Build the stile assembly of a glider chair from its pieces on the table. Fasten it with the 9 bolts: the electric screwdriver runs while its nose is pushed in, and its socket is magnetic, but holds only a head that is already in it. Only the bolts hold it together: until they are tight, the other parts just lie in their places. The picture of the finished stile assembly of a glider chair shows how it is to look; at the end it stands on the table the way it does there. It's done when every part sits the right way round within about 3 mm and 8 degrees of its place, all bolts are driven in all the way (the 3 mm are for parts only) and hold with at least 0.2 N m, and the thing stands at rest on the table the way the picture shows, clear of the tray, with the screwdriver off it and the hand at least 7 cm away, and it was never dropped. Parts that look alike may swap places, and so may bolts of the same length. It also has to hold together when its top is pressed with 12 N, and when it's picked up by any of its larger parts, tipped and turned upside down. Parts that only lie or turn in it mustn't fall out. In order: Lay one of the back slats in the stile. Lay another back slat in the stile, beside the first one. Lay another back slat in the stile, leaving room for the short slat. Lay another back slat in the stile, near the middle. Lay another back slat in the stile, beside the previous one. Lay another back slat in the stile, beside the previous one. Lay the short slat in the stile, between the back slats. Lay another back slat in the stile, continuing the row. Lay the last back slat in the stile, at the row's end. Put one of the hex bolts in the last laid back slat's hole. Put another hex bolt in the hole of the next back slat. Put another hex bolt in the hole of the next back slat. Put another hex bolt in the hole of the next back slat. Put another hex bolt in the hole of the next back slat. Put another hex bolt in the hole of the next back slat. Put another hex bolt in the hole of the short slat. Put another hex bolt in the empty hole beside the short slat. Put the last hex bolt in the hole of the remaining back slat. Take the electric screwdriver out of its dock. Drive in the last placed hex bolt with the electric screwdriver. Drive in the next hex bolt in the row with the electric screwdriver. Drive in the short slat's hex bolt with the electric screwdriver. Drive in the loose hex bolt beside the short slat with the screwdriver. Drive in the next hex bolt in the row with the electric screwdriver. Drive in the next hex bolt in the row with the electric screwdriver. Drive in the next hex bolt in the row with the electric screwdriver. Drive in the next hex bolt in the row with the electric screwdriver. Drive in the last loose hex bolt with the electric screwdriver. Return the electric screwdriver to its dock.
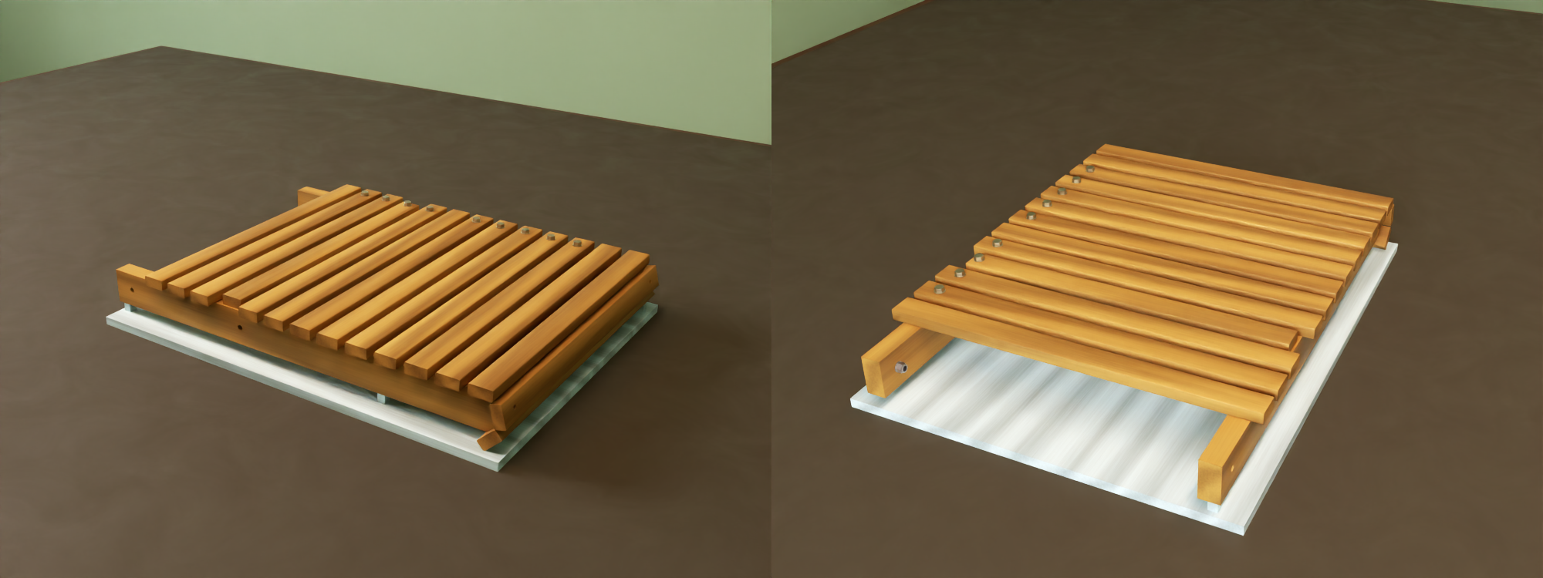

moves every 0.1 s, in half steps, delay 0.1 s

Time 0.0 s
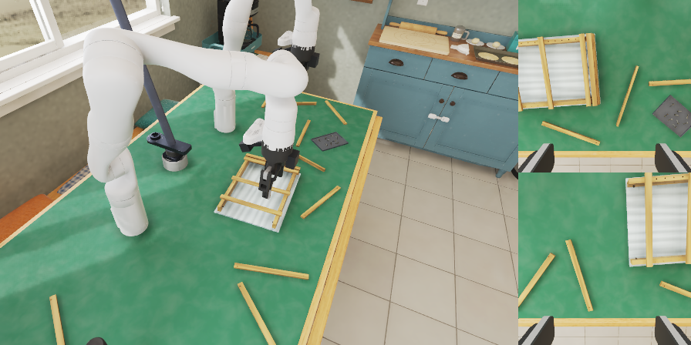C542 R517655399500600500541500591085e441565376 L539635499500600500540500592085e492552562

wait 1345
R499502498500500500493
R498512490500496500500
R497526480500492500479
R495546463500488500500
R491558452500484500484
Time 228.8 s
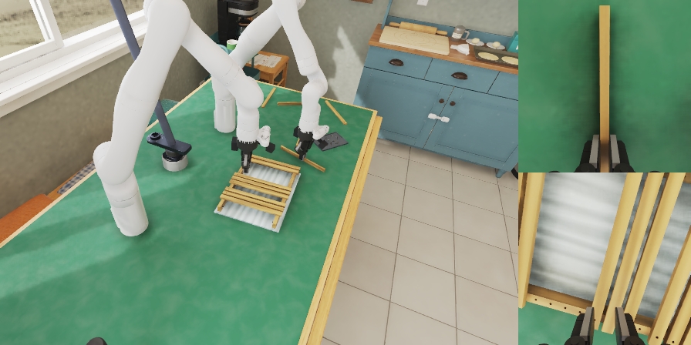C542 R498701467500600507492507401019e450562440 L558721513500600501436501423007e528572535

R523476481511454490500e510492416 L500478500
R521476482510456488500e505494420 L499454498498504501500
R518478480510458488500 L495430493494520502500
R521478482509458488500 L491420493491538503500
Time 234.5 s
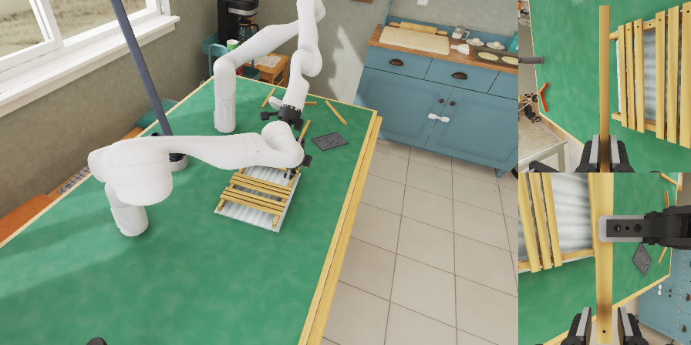C542 R540670444528571565528429565024e455596345 L523672456472571435528571565007e555592583

R502508506500500500500
hold
R500502500500500500488
hold
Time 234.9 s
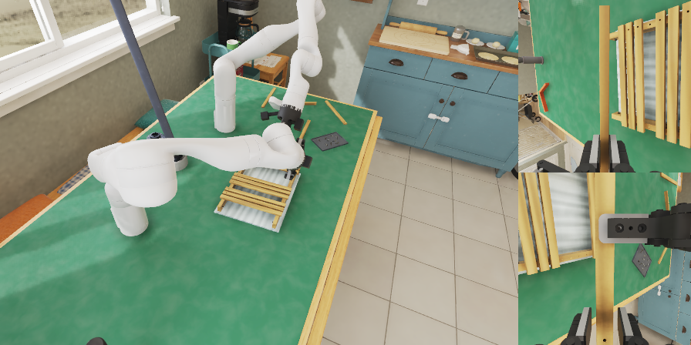C542 R540671445528570565528429564024e457597346 L523672456472571435528571565007e555592583

R500500500
hold
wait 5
Re505518490
hold
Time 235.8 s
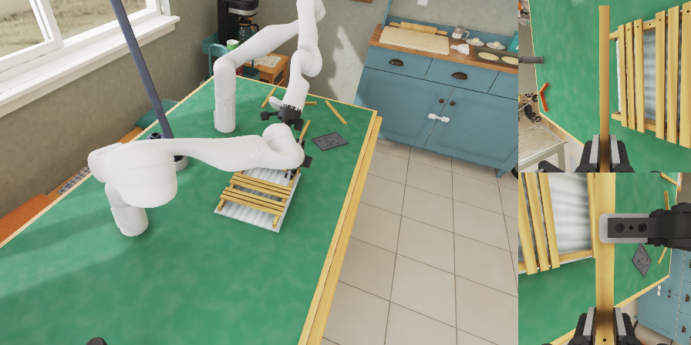C542 R540671445528570565528429564015e457597346 L523672456472571435528571565007e555592583

hold
R500500500500500500500
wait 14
L500500500500500500514
hold
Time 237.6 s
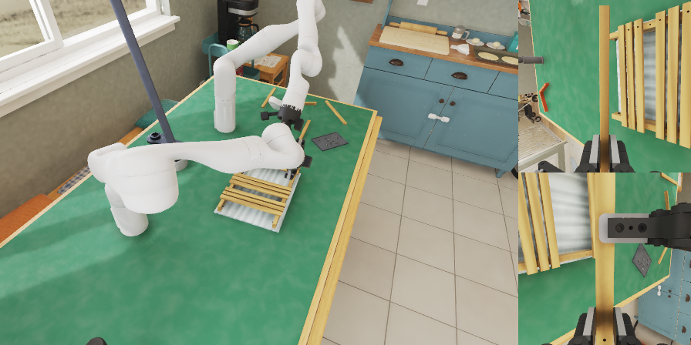C542 R540671445528570565528429564015e457599344 L523672456472571435528571565007e555592583

hold
hold
hold
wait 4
L505488513
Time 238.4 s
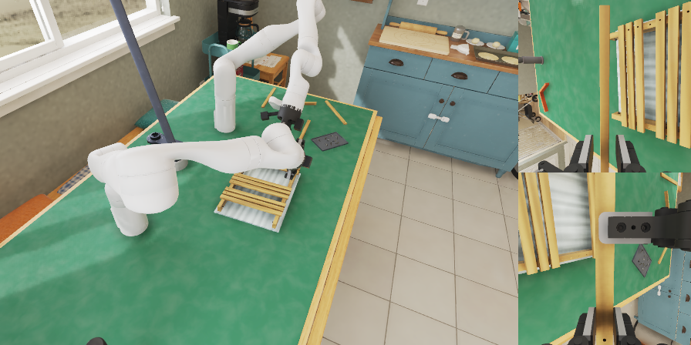C542 R540671445528570565528429564015e457599344 L523672456472571435528571565021e555592583

L512472527
L516466532
L512468527
R494488489501502502500 L514482531506496504500
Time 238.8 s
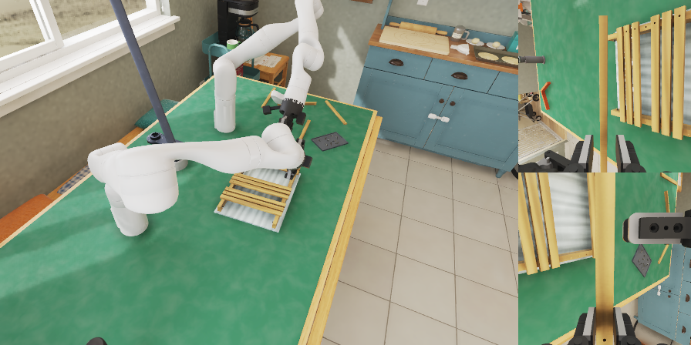C542 R540671445528570565528429564015e457599344 L525667461473571435528571565021e553592589

R488476479499504504500 L519498540514488508505
R479480482500516517500e468450518 L523510558522478513500
R469496503502530533500 L529516574527472516500
R469508515502542542500 L533518586530468517500
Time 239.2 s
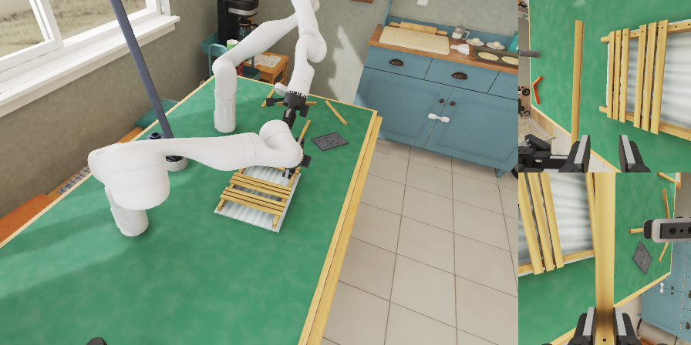C542 R539668442528571565532430563015e453594345 L528666468474574438522567571027e548589595

R471516519501544542500 L536518591531464516500
R470518524500546540500e494434572 L538516597531460516500
R471518526499546539500 L538516599533458515500
R471520526499546539500e492436590 L538516599533456514500
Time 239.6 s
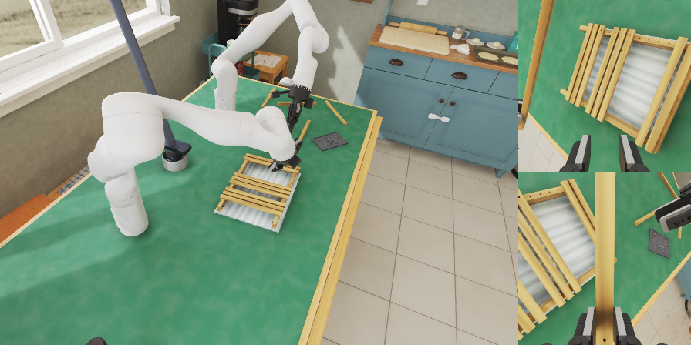C542 R532671446524579557572446544015e452580358 L536669489480584450491549587026e537580603

R470522524499548537500e492434607 L539514601532456512500
R473520525498548535500e489436617 L540514603534454511504
R475518524497548533500e488446617 L539514601533452509500
R474516522496548531500e487456611 L539516601530452506500
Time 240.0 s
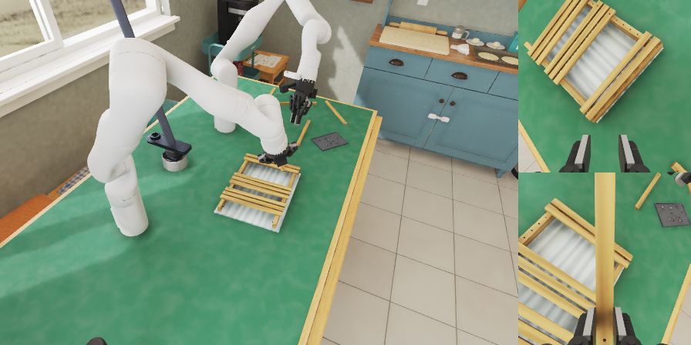C542 R526676451520585549594470515015e450567379 L544672510485592465458527587026e524571604

R477514523496548529500e487466603 L542518602529452502500
R478516521497548527500e489476593 L542520602530450502500
R476518522496546525500e491482586 L539518601530450500500
R475516520494546524500e490486583 L538518599526450497500
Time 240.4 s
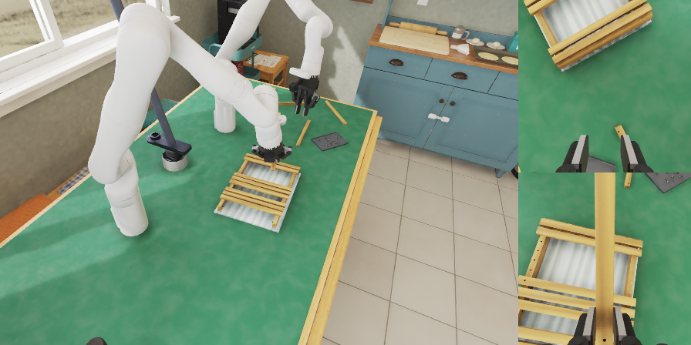C542 R521680456516590541598491481015e449560401 L553676531492598481429508570030e514564601

R476514522494544524500e488490579 L535516596524452496500
R477514519493544522500e490494576 L531514585521458494500
R477516519492544520500e490496572 L525508561517470494500
R477516519494544519500e489498570 L516506539511482496500
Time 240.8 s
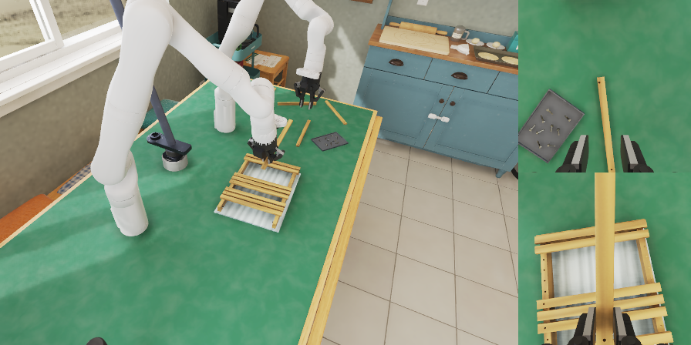C542 R516683460512593533586507450015e447558417 L560680551498600496409500542030e508560596

R477518519494544517500e489502570
R479516518494544517500e487504571
R478516521491542516500e488506572
R480516520491542516500e486510573 L500500500
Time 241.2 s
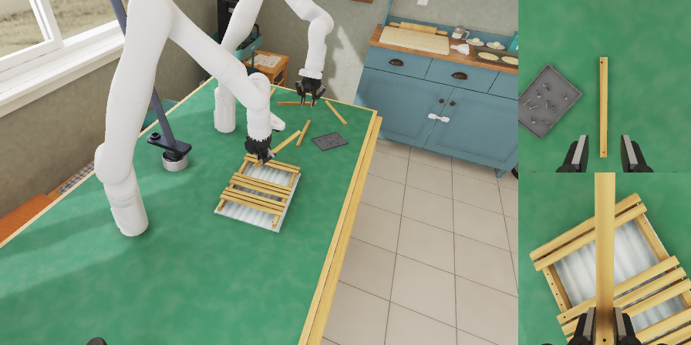C542 R511686464509596526564515425015e445558431 L562680556500600500406500534030e508560595

R480516520490544514500e485512576
R479516518492544514500e483514575
R479514518491542512500e481518575
R479516518491542512500
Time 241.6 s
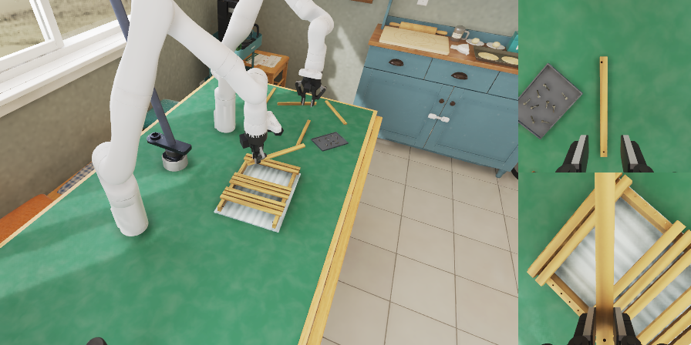C542 R506689468505598518535515408015e441560447 L562680556500600501406500534030e508560595

R479514518491542510500
R478516516489542510500e487518552
R477518519489544510500e480526569
R476524522489548510500e478538585
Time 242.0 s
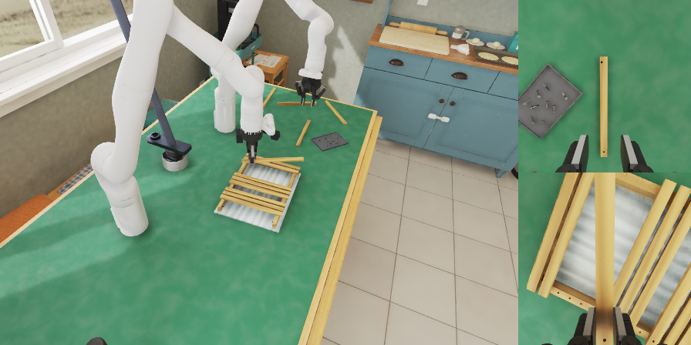C542 R502692471503599512508511401015e438564458 L562680556500600501406500534030e508560595

R476534522488548509500
R481544518489542506500
R489546510492524503500
R497540503498508501500
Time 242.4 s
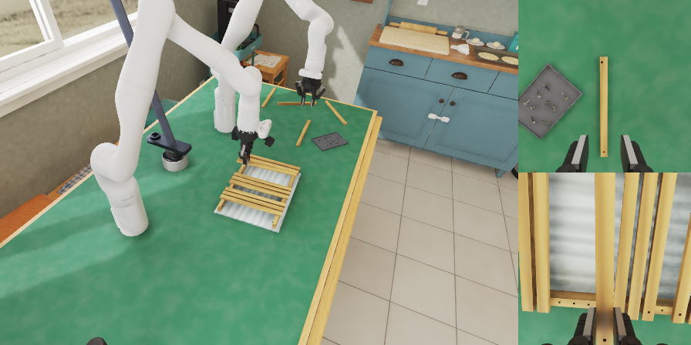C542 R497699476498600503470502405015e436572474 L562680556500600501406500534030e508560595

R500522500
R501508497
hold
hold
